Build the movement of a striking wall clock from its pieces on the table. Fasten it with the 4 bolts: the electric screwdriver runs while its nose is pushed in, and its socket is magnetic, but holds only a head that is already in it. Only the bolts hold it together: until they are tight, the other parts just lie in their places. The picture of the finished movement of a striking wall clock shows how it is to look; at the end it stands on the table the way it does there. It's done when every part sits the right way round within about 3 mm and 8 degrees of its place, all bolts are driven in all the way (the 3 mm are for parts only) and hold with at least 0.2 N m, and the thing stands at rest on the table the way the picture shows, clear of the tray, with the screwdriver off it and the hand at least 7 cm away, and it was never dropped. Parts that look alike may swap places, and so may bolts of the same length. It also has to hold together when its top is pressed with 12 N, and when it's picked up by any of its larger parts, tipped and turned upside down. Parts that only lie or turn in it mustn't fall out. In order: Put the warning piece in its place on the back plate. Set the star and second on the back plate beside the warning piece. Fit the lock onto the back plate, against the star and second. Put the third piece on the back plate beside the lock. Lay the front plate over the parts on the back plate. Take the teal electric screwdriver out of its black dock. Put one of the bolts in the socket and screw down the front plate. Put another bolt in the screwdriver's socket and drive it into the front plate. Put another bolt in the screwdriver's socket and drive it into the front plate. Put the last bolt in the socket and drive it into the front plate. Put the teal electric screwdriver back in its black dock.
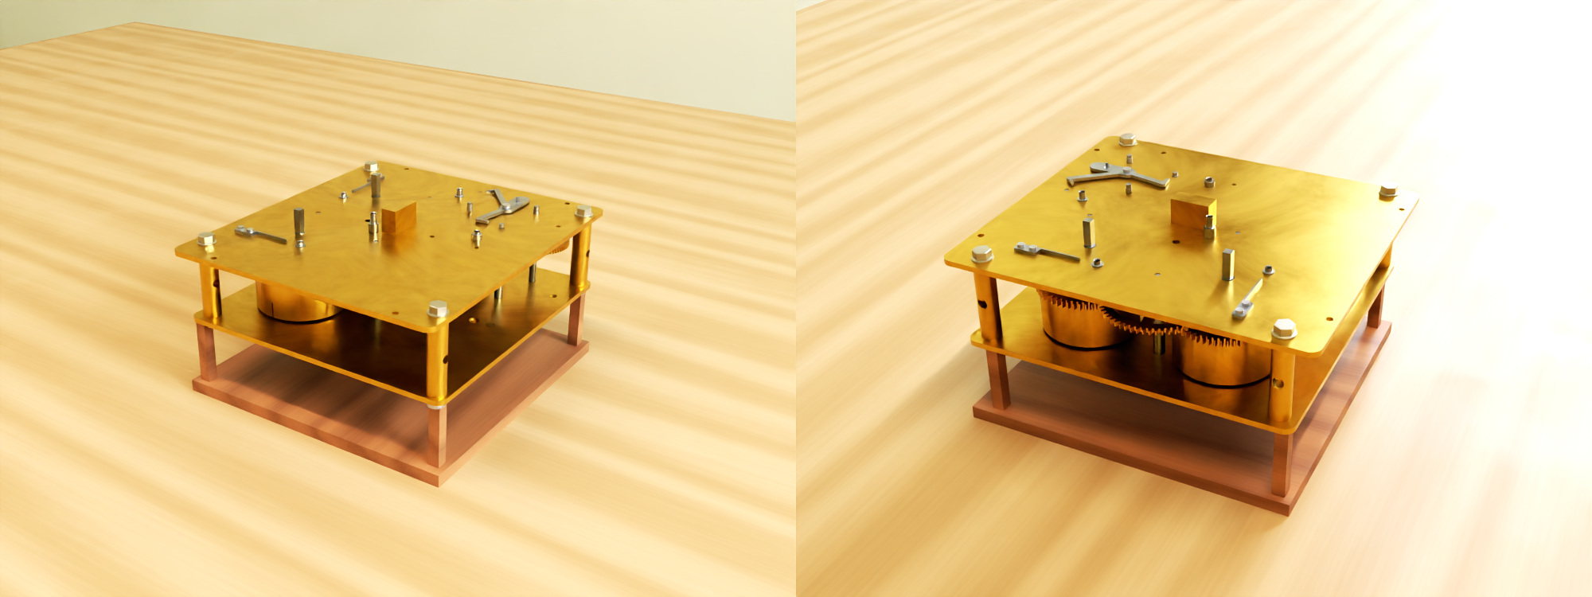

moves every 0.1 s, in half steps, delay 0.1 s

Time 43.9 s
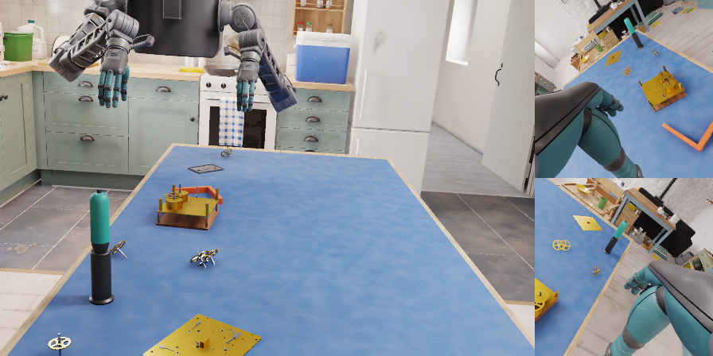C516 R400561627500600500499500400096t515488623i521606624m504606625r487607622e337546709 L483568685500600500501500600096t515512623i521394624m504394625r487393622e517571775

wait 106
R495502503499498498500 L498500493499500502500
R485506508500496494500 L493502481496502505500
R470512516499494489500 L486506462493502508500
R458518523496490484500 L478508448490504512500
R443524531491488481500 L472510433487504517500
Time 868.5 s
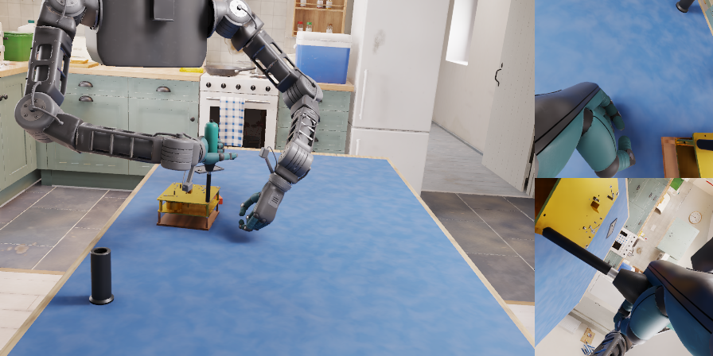C516 R480590607586512549450504587000t513534623i519538620m506542576r490538574e366567579 L489631594432562539495443582004t517467606i518439608m506457574r490460566e530557680

R496514499
hold
hold
R496514499
hold
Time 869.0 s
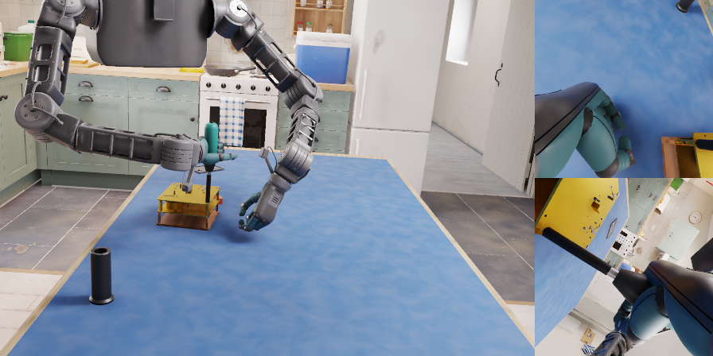C516 R480590607586512549450504587000t513534623i519538620m506542576r490538574e366567579 L489631594432562539495443582004t517467606i518439608m506457574r490460566e530557680

R496514499
hold
hold
R496514499
hold
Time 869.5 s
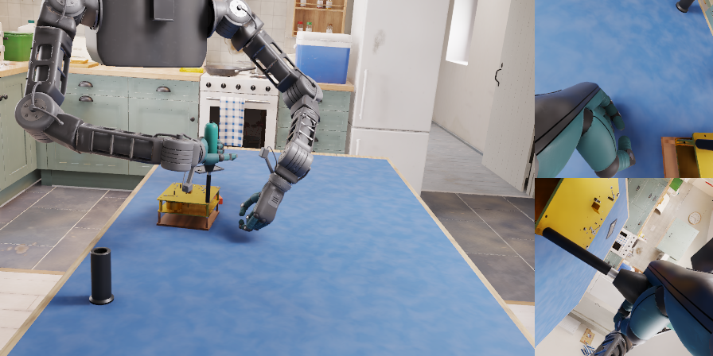C516 R480591607586512549450504586000t513534623i519538620m506542576r490538574e366567579 L489631594432562539495443582004t517467606i518439608m506457574r490460566e530557680

Ri505477484m500500496
hold
hold
R496514499i506476483e498490487
hold
R497512497
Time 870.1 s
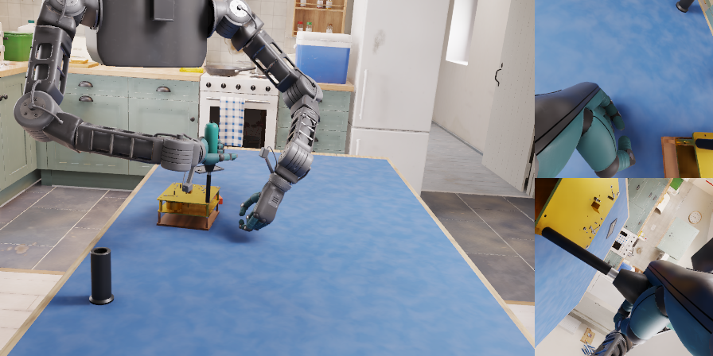C516 R480591607586512549450504587000t513534623i519539621m506542576r490538573e366566577 L489631594432562539495443582004t517467606i518439608m506457574r490460566e530557680

R496508499
R496504499
R497498497
R499490498
R499482498
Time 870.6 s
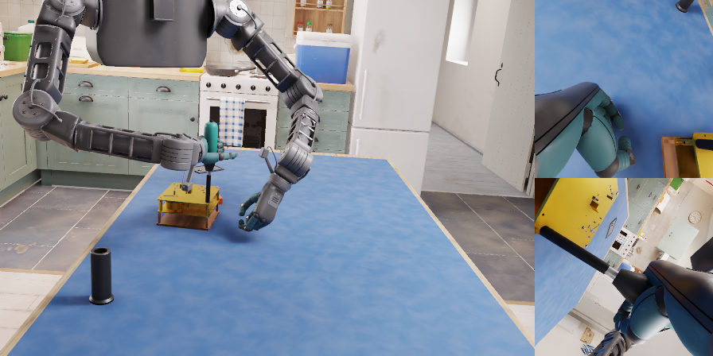C516 R480590607586512549450504587000t513534623i519539621m506542576r490538573e366565576 L489631594432562539495443582004t517467606i518439608m506457574r490460566e530557680

R498474499
R498470499
R500478500
R500486500
R500492500
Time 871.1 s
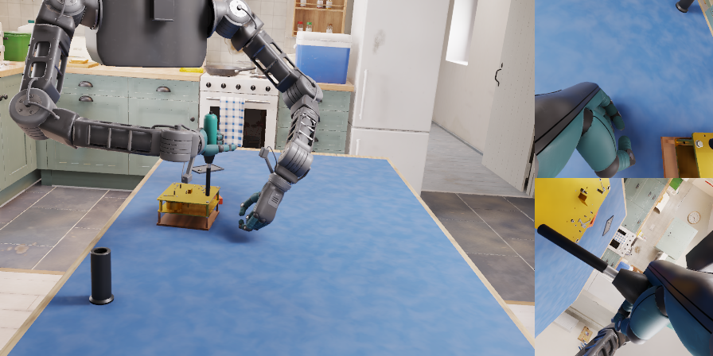C516 R480584607587510549450505587000t513534623i519538621m506542576r490538573e365564575 L489631594432562539495443582004t517467606i518439608m506457574r490460566e530556680

hold
hold
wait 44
R503496497499502502500 L500498500
R508486494500506500500 L500492500
R514472489502512501500 L501482498
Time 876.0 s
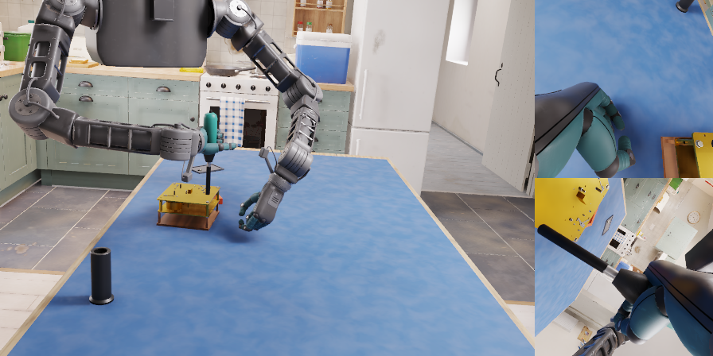C516 R480583607587510549451504587000t513534623i519538621m506542576r490538573e364564575 L489631594432562539495443582004t517467606i518439608m506457574r490460566e530556680

R521458485506518502500 L501472496498500499500
R528446477508526500500 L502466494497500497500
R531436472510532501500 L501464490493500496500
R532434468510536501500 L502468486489500495500
R532436464512536502500 L501474482488500492500
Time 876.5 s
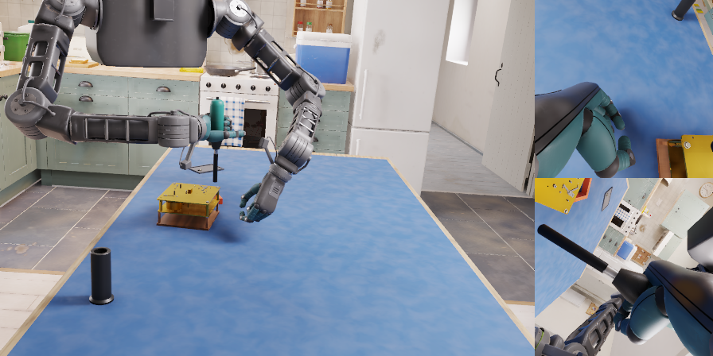C516 R486572601594508532468499595000t513534623i519538621m506542576r490538573e362564575 L489624593433564538494445583004t517467606i518439608m506457574r490460566e533554681

R528442460513536500500 L504478480486500492500
R526448456515536500500 L506480479482498490500
R522452454515536500500 L510480480483498489500
R518456455515534500500 L510478480484498489500
R514458454516534501500 L511476478484498491500
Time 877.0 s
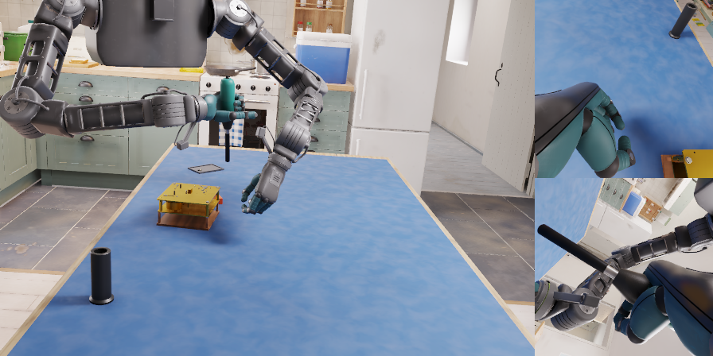C516 R494557589600506501500487599000t513534623i519538621m506542576r490538573e359564574 L491619588439574528489458590004t517467606i518439608m506457574r490460566e534552683

R512458452516534501500 L515478479482496490500
R509462450516534501500 L516476480483496489500
R505466449516534501500 L516474482484496489500
R501470448518534501500 L517472484484496489500
R497474447518534501500 L521472485484496489500e513484512
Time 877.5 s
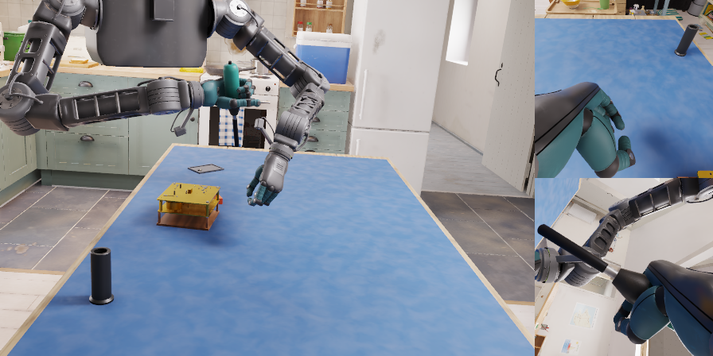C516 R497547576596508472530472591000t513534623i519538620m506542576r490538573e356561572 L495613582446583514483473595004t517467606i518439608m506457574r490460566e536550686

R495478448518534501500 L521470485484494489500
R491482445519532499500 L520468483484494489500
R486486442519532499500 L521470485485494487500
R482492447520534502500 L524470488485494487500
R478494448520534502500 L528470490487494488500
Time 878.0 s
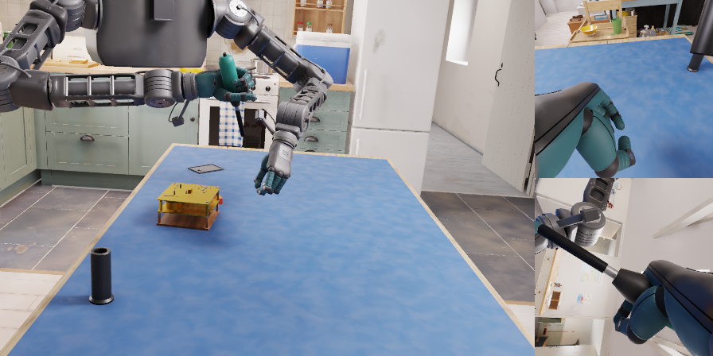C516 R495542561583515447554457573000t513534623i519538620m506542576r490538573e352543558 L500605577455589499477489597004t517467606i518439608m506457574r490460566e539547689

R474500448520534502500 L528470490487494488500
R471504452521532500500 L526468491485494487500
R468506455521532500500 L527468493485494487500
R466510454521532500500 L527468493487494488500
R463514458521532500500 L529466494487494488500
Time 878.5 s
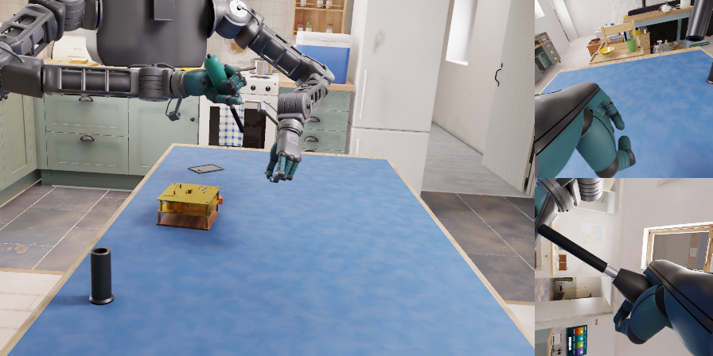C516 R487543547564527428572446544000t513534623i519538620m506542576r490538573e349536555 L508597574466593485471504596004t517467606i518439608m506457574r490460566e540545693

R460520459521532500500 L528466496487492488500
R455524462521532498500 L529466500487492488500
R453528463521532498500 L527466502487492488500
R451530467521534498500 L529466502488492486500
R452534471521534500500e491512510 L531466501488492486500
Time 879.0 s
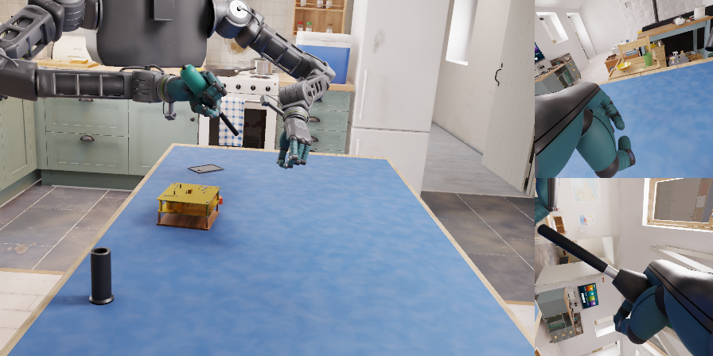C516 R475549536543541419579439512000t512534623i519538620m506542576r490538573e345539557 L516588573478594472466519592004t517467606i518439608m506457574r490460566e541543698

R449540474521532500500 L532464503488492486500
R451544477519530499500 L532464505489492488500
R454546480517528499500 L525470506491494489500
R465538485515522498500e496512507 L522476502492494491500
R476526491510516501500 L515482500493496494500
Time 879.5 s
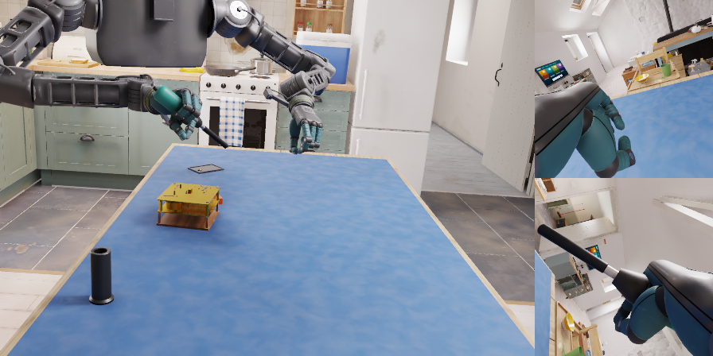C516 R460562528519555419576439477000t512534623i519538620m506542576r490538573e341544561 L525578574492592461463533587004t517467606i518439608m506457574r490460566e542540703

R485516495506510502500 L508490500497498497500
L504496501499500498500
R498500499502502501500 L502498501
Ri505478484
R500498500502500499500
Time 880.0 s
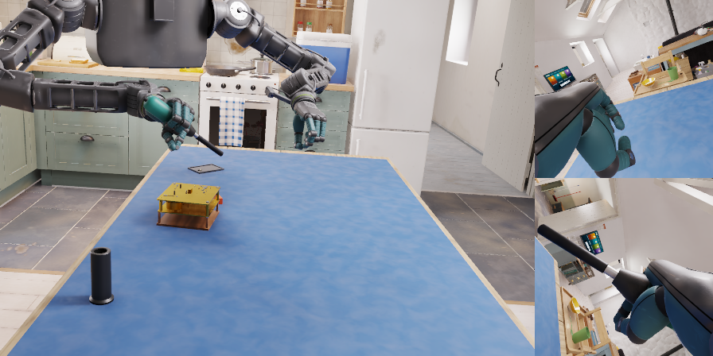C516 R457566528514558420574440470000t512534623i519538620m506542576r490538573e341545561 L527576574495591459462536585004t517467606i518439608m506457574r490460566e542540704

hold
Ri505477483
hold
B500500501
B501500505
B502499511
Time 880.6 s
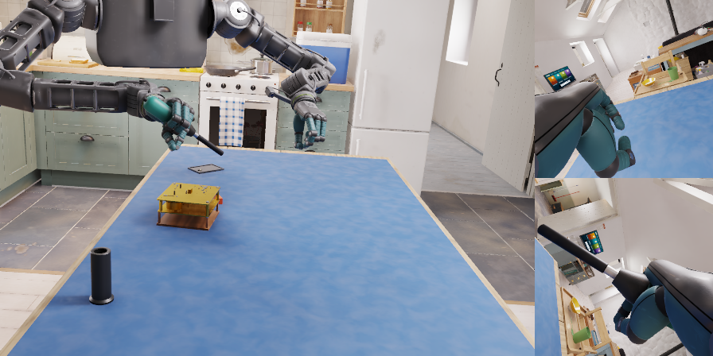C516 R457566528515559420574440470000t512534623i519538620m506542576r490538573e341545561 L527576574495591459462536585004t517467606i518439608m506457574r490460566e542540704

B504497517
R500498500 B505497523
L501500498 B507496529
B508495536
B509493541
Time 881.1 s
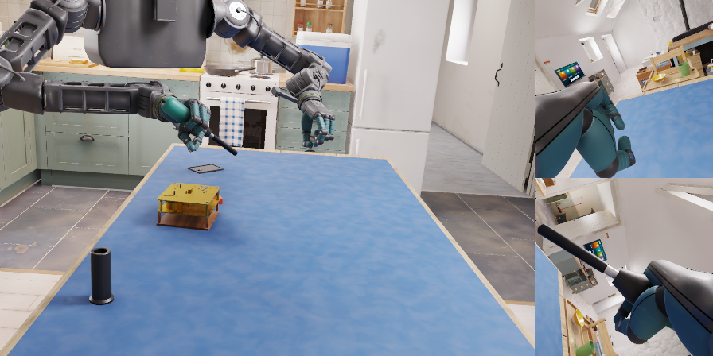C516 R469566529521559422576440476000t512534623i519538620m506542576r490538573e349545554 L534576581498591459456536582004t517467606i518439608m506457574r490460566e539540710

B510492546
B512491552
B513489557
B514487561
B515485565
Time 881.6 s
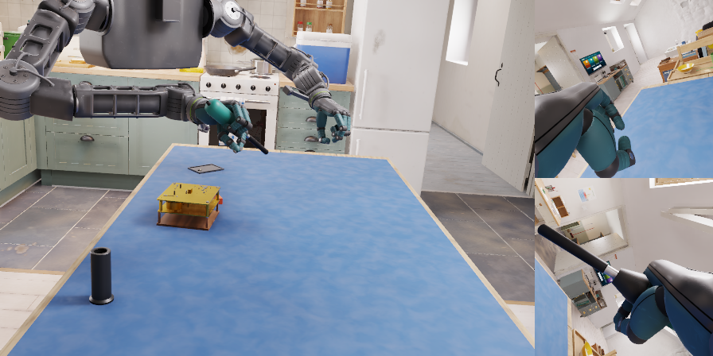C516 R493566534535559427579440490000t512534623i519538620m506542576r490538573e369545537 L547576597506591459441536572004t517467606i518439608m506457574r490460566e529540724

B516482570
B516480574
B516478577
B516476579
B515474582
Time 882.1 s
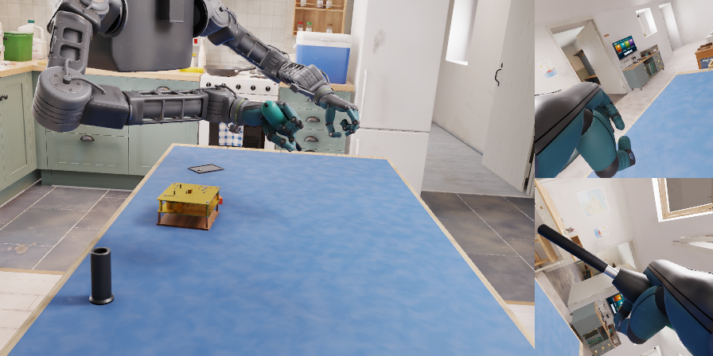C516 R522566546553559439579440512000t512534623i519538620m506542576r490538573e401545518 L558576622517591462424536554004t517467606i518439608m506457574r490460566e508540739

B514471584
B513469586
B511468587
B509467588
B507466588
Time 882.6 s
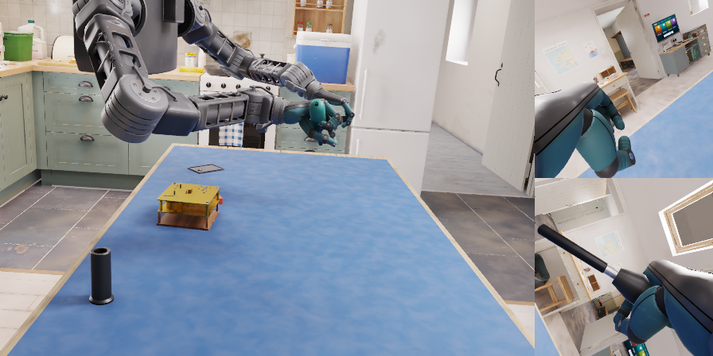C516 R546565567569558458572440535000t512534623i519538620m506542576r490538573e440545503 L557576650528591469411536528004t517467606i518439608m506457574r490460566e474540747

B505465588
B503466588
B501467587
B498468585
B496469583
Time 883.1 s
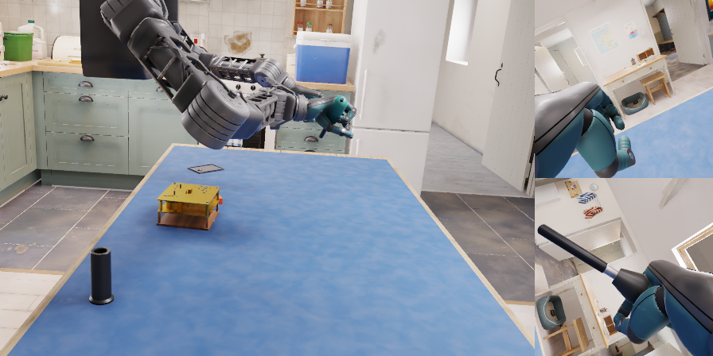C516 R558565595579558482557440556000t512534623i519538620m506542576r490538573e478545501 L542576677536591479407536498004t517467606i518439608m506457574r490460566e432540742

B495470581
R502498501502500501500 B493472579
R500498500 B492475576
B492477572
B491479568
